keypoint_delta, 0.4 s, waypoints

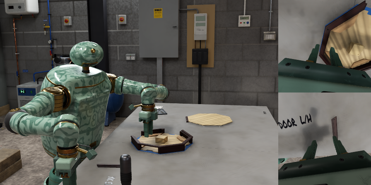R -235 513 1002, -1 100 2, -10 2 -99, 51. L 36 518 1581, 0 100 0, 47 -1 88, 33. Base. Camera 1373, 0 19 98, 100 2 0

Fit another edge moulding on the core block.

R492533469503502495497500496 L500500500 B500500500
